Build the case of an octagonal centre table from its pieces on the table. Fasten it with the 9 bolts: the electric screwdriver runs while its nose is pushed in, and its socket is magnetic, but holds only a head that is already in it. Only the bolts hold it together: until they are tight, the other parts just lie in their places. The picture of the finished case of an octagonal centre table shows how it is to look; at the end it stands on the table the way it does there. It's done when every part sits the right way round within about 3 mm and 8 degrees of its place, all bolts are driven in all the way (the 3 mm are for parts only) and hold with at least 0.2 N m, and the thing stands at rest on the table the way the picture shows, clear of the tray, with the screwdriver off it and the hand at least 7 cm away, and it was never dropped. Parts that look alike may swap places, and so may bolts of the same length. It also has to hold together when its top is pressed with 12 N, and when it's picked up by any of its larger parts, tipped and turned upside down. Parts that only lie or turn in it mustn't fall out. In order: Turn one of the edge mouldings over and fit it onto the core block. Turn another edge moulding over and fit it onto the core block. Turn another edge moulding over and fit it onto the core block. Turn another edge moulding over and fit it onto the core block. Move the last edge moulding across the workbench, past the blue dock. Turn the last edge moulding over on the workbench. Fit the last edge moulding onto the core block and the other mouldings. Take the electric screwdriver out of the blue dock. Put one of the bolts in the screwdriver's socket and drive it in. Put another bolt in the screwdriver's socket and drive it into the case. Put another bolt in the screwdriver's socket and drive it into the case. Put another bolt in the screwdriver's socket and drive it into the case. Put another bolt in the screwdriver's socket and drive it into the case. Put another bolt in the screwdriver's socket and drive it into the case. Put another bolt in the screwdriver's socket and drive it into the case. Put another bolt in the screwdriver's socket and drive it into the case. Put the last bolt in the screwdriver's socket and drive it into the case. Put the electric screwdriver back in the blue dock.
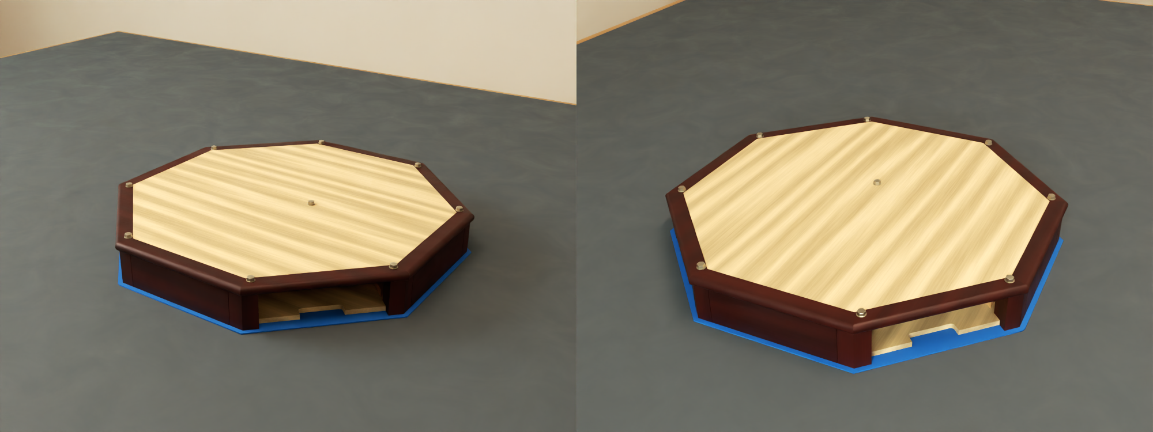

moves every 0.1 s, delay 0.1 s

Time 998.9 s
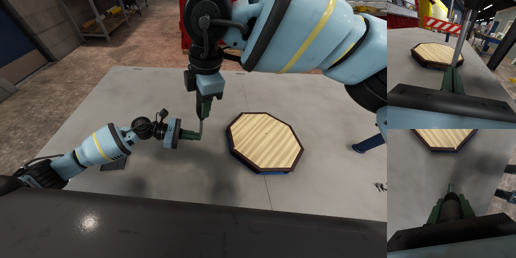C554 R509572316501600501513501401037e581528293 L509608316599515492492499400001e395596272 E505554

R500499500500516500500
R500499500500504500500
hold
hold
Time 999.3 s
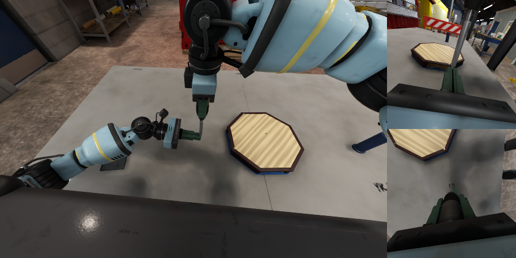C554 R509572316500600501492501400037e582528293 L509608316599515493493499400001e395596272 E505554

hold
hold
Re498514503
hold
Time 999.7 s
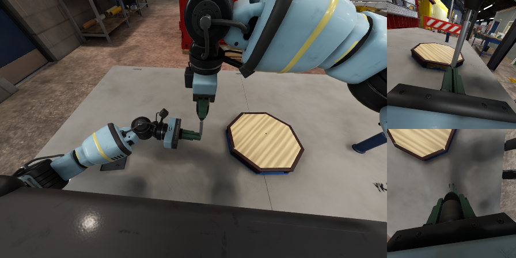C554 R509571316500600501492501400037e581530293 L509607316599515493493499400001e395595272 E505554

hold
hold
hold
hold
R500500500
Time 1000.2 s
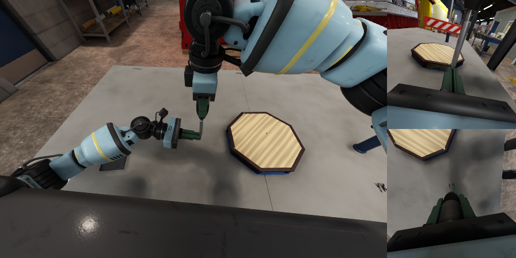C554 R509571316500600501492501400037e581530293 L509607316599515493493499400001e395595271 E505554

hold
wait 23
R500500500500506500500
R500500500500520500500
R500500500500532500500
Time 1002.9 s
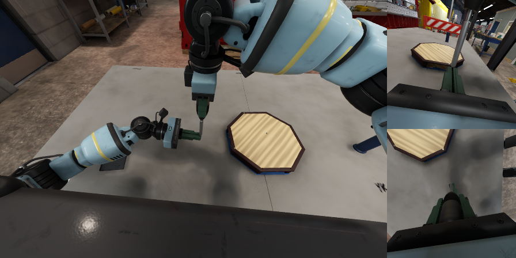C554 R509571316500600500478501402037e581530293 L509607316599515493493499400001e395595272 E505554

R500500500500537500500
R500500500500526500500
R500499500500496500500
R500499500500471500500
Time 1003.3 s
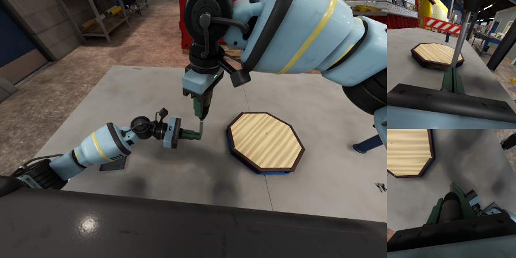C554 R509571316501600500452501413037e581530293 L509607316599515493493499400001e395595272 E505554

R500500499500463500500
R500500499500462500500
R500500499500461500500 L500500500
R500501499500461500500
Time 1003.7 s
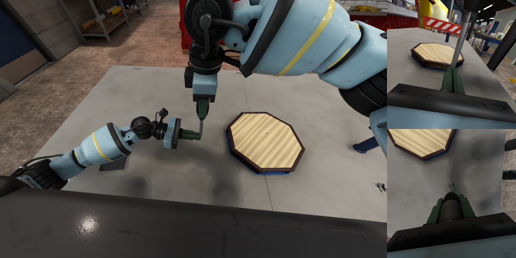C554 R509571316500600501508501400037e581532293 L509607316599515492493499400001e395595272 E505554

R500501499500462500500
R500500500
R500500500499511500500
R499500500499532500500
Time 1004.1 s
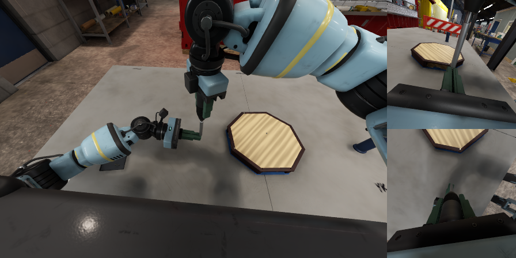C554 R509572316500600501531501405037e581533293 L509607316599515492492499400001e395595272 E505554

R499500500500537500500
R500500500500528500500
R500500500500513501500
hold
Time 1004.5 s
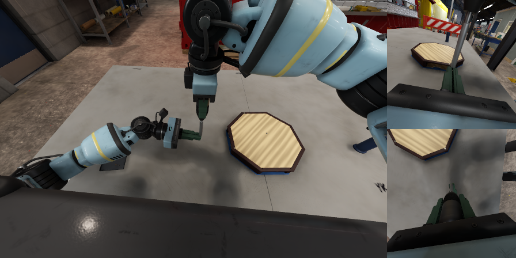C554 R509572316500600501492501400037e581532293 L509607316599515493493499400001e395595272 E505554

R500500499500500500500
hold
hold
hold
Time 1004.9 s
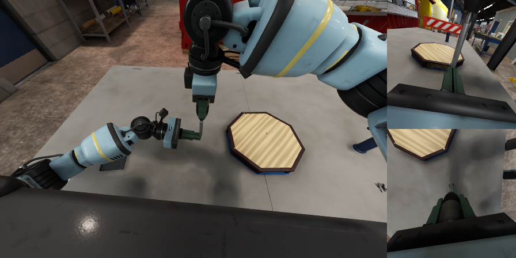C554 R509572316501600501492501400037e581532293 L509607316599515492492499400001e395595272 E505554

Re498510502
hold
R500500500
hold
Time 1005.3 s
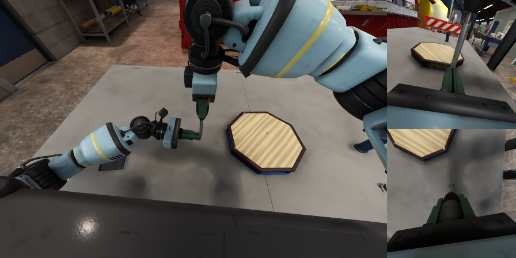C554 R509571315501600501492501400037e580533293 L509606316599515492492499400001e394595272 E505554

R500500500
hold
hold
hold
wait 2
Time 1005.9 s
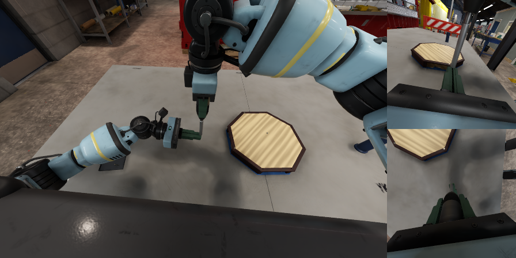C554 R509571315501600501492501400037e580533293 L509606316599515493493499400001e394595271 E505554

hold
hold
hold
hold
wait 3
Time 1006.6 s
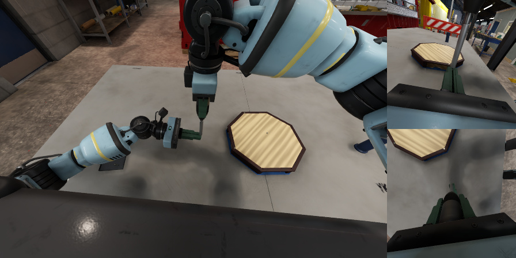C554 R509571315501600501492501400037e580533293 L509606316599515492492499400001e394595271 E505554

hold
hold
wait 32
L500500500500500500515
L500500500500500500505
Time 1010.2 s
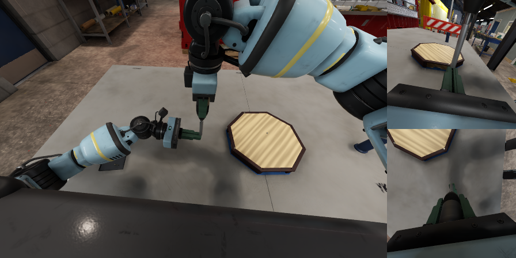C554 R509571315501600501492501400037e580534293 L509606316599515493493499400004e394595271 E505554

L500500500500500500504
R500498500e501494499
R501495500e502489498 L499500500500500500504
R502492501e502487497 L498501500
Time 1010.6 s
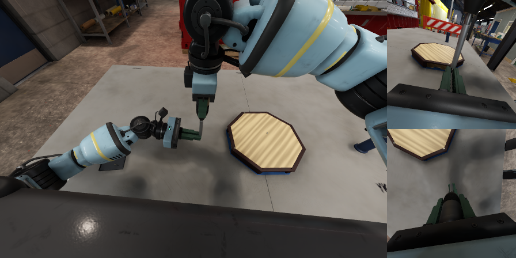C554 R509571315501600501492501400037e581532293 L509606316599515492492499400010e395595271 E505554

R506490502e505485497 L496501500e498498498
R511490506e509483495 L492501501501500501500
R519490510e513487494 L485501500501500504500
R526487515 L479495502503501506500e483487500
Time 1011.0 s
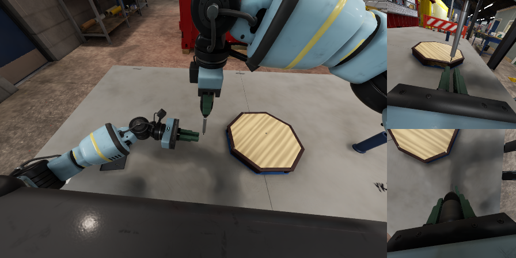C554 R514569319501600501492501400037e585529292 L505609318598517493493500400010e393594271 E505554

R534494518e522498493 L474501500504501510505
R540499521 L468501498505502513500e472479502
R542493523e524497490 L463492500508502515500
R545504523 L460502496508503519497e472471498
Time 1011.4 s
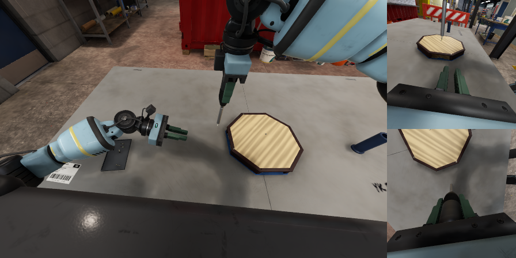C554 R531568328501600500492500400037e595529289 L491609316593536492490506401015e382583270 E505554

R544496525e520498491 L458496500510504520500
R544507524 L457507496507505520500
R543498525 L456500501509505519500
R544506523 L456506498507505520500
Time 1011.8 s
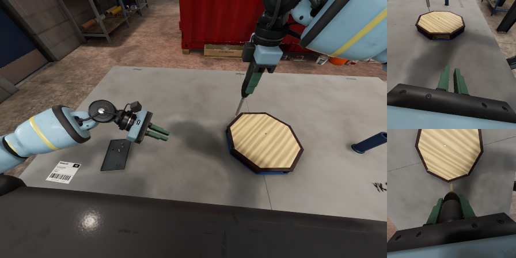C554 R550568339500600500492500400037e603530285 L472609316578563494480515403012e373570267 E505554

R544504524 L456504500507505520500
R544506523 L455505500507506521500
R543508523 L455506500506507521504
R543510523 L456508500505507520500
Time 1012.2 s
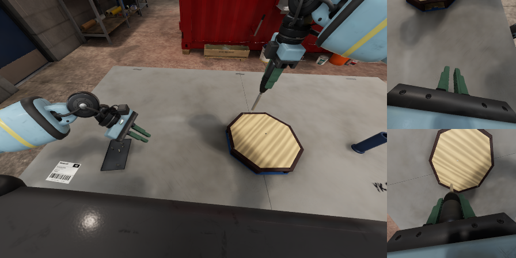C554 R570571349500600500492500400037e607532283 L452611316554584495466517407014e368562264 E505554

R542513523500500500500 L456510500505507520500
R540516522 L456512499505508520497
R535518520 L458512499504508520500
R530519518 L460513499503507520500
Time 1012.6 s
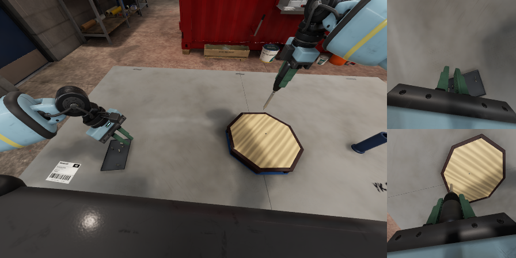C554 R588578359500600500492499400037e605535285 L433616315526596497451511413013e365559261 E505554

R523519514 L464513499503507518500
R516517510 L471511500502506515500
R509512506 L479509500501504511500
R504508503 L486507500501503507500
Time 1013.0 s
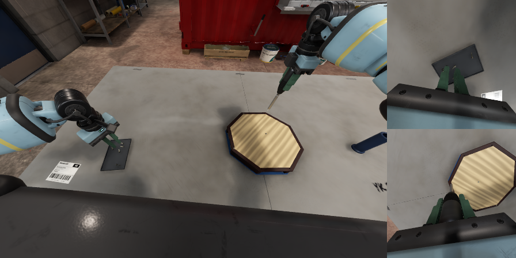C554 R596586363500600500492500400037e602538287 L420621315504600499442501418013e365559260 E505554

R501504501 L491505500501502504500
L496502500500500502500
hold
L501500500500500500500
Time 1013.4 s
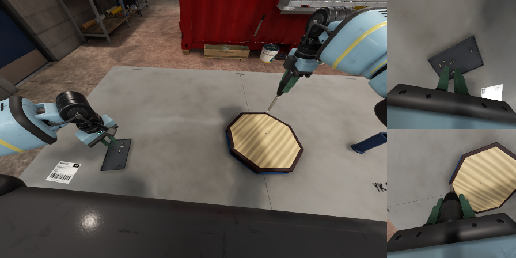C554 R596587364500600500492500400037e602539287 L418622315499600500442499419013e365559260 E505554

hold
hold
hold
hold
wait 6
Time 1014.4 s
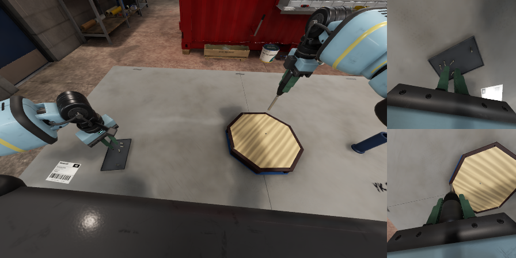C554 R596587364500600500492500400037e602539287 L418622315500600500441500419013e365559260 E505554

hold
hold
hold
hold
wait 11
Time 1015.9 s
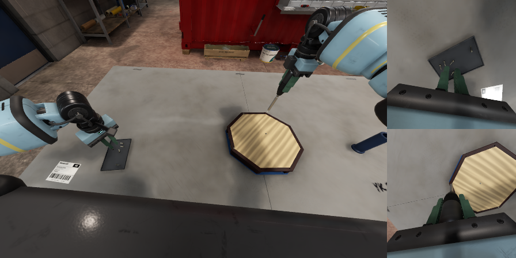C554 R596587364500600500492500400037e602539287 L418622315500600500441500419013e365559260 E505554

hold
hold
hold
hold
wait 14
